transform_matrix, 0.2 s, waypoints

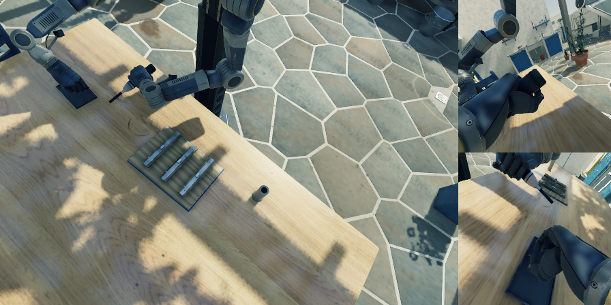R 450 -252 26, -22 -1 -98, -3 100 0, 2, tips 18 35 106, 18 59 108, 6 44 74, -10 40 66, -21 39 60. L 249 -89 63, -34 -39 -86, 9 89 -44, 0, tips 36 -63 103, 20 -35 71, 6 -34 71, -9 -29 66, -22 -28 65. Base. Camera 662 555 907, -42 -15 -89, -63 76 17
right matrix: -0.975 -0.035 -0.219 0.450 -0.034 0.999 -0.009 -0.252 0.219 -0.002 -0.976 0.026; gripper: 0.002; thumb: 0.018 0.035 0.106; index: 0.018 0.059 0.108; middle: 0.006 0.044 0.074; ring: -0.010 0.040 0.066; little: -0.021 0.039 0.060
left matrix: -0.938 0.090 -0.335 0.249 0.225 0.893 -0.389 -0.089 0.264 -0.440 -0.858 0.063; gripper: 0.000; thumb: 0.036 -0.063 0.103; index: 0.020 -0.035 0.071; middle: 0.006 -0.034 0.071; ring: -0.009 -0.029 0.066; little: -0.022 -0.028 0.065
base: 0.000 0.000 0.000

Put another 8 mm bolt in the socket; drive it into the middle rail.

right matrix: -0.975 -0.024 -0.219 0.451 -0.023 1.000 -0.004 -0.252 0.219 0.001 -0.976 0.007; index: 0.019 0.059 0.108; middle: 0.006 0.044 0.073; ring: -0.010 0.041 0.065
left matrix: -0.940 0.093 -0.330 0.249 0.225 0.894 -0.388 -0.089 0.258 -0.438 -0.861 0.064; thumb: 0.034 -0.065 0.101; index: 0.021 -0.044 0.056; middle: 0.006 -0.043 0.058; ring: -0.010 -0.042 0.057; little: -0.023 -0.040 0.045
